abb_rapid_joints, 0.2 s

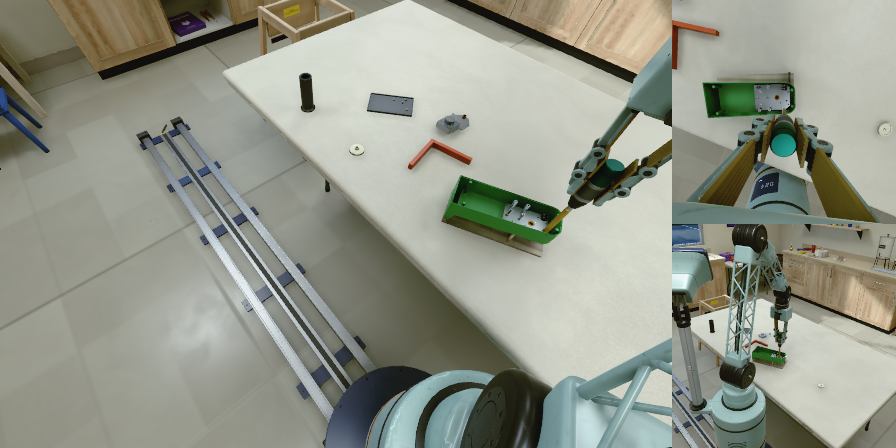R joints 30 9 133 1 39 2, 436 -232 230, 0 1 -100, -54 -84 -1, 33. Torso joints 7. Base. Head 2 57. Camera 50 213 664, 55 2 -84, 4 -100 0
MoveAbsJ [29.6,8.7,133.0,0.8,38.9,2.3], vmax, fine, tool0;
g_MoveTo 32.7;
Set_torso [6.9];
Set_base [0.0,0.0,0.0];
Set_head [2.5,56.6];

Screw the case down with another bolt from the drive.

MoveAbsJ [29.7,9.1,133.5,1.0,37.9,2.0], vmax, fine, tool0;
g_MoveTo 0.2;
Set_base [0.0,-0.1,0.0];
